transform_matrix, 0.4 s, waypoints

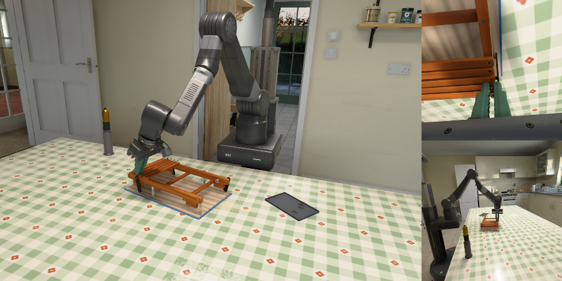R 576 -268 85, -12 -39 -91, 97 -24 -2, 6. Base. Camera 1383 274 504, -90 -32 -31, -34 94 3
matrix: 0.207 0.971 -0.118 0.576 0.888 -0.237 -0.393 -0.268 -0.410 -0.024 -0.912 0.085; gripper: 0.006
base: 0.000 0.000 0.000

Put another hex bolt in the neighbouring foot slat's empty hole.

matrix: 0.207 0.971 -0.118 0.577 0.889 -0.237 -0.393 -0.268 -0.409 -0.024 -0.912 0.085; gripper: 0.021
